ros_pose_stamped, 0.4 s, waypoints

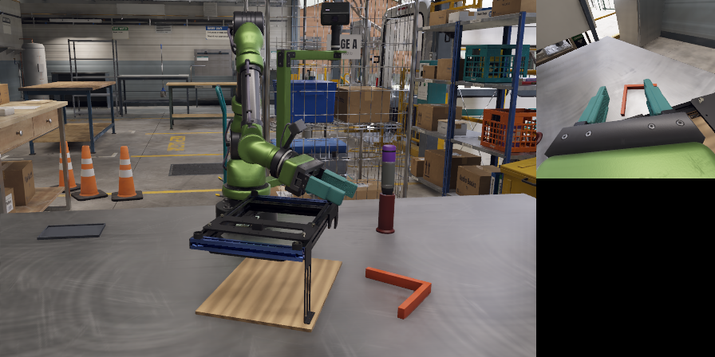R 397 -187 180, 93 14 -33, 15 -99 3, 62. Camera 859 -1052 431, -58 78 -22, 80 60 0
pose: {position: {x: 0.3974, y: -0.1869, z: 0.1797}, orientation: {x: -0.813, y: -0.070, z: -0.577, w: 0.034}}
gripper: {position: 0.0617}

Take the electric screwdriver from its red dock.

pose: {position: {x: 0.3807, y: -0.0748, z: 0.1689}, orientation: {x: -0.798, y: -0.253, z: -0.528, w: 0.143}}
